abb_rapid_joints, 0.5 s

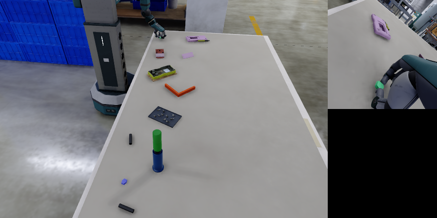R joints 104 61 119 -37 5, -37 -461 766, 5 -2 -100, -31 -95 0, 5, tips 18 32 107, 18 59 109, 6 45 63. Torso joints 710. Base. Camera -1804 -730 1551, 74 10 -66, 13 -99 0
MoveAbsJ [104.1,60.7,118.7,-36.6,5.3], vmax, fine, tool0;
g_MoveTo 5.0;
Set_thumb [18.0,32.1,106.9];
Set_index [18.3,59.3,108.6];
Set_middle [6.4,44.9,62.5];
Set_torso [710.3];
Set_base [0.0,0.0,0.0];

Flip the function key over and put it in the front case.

MoveAbsJ [102.7,59.4,119.3,-36.9,-13.2], vmax, fine, tool0;
g_MoveTo 0.0;
Set_thumb [17.3,35.1,104.8];
Set_index [19.2,53.8,105.6];
Set_middle [6.4,44.9,64.1];
